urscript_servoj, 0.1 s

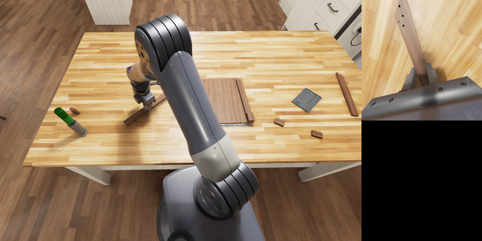R joints -23 54 79 -1 47 82, 525 195 792, 0 0 -100, -85 -52 0, 28. Torso joints 471. Base. Camera 8 140 1480, 50 -11 -86, -22 -98 0
servoj([-0.4001, 0.9377, 1.3755, -0.0111, 0.8245, 1.4267])
rq_move(190)
set_torso([0.471])
set_base([0.000, 0.000, 0.0000])

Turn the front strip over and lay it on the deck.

servoj([-0.3478, 0.8895, 1.3938, -0.0088, 0.8593, 1.2084])
rq_move(214)
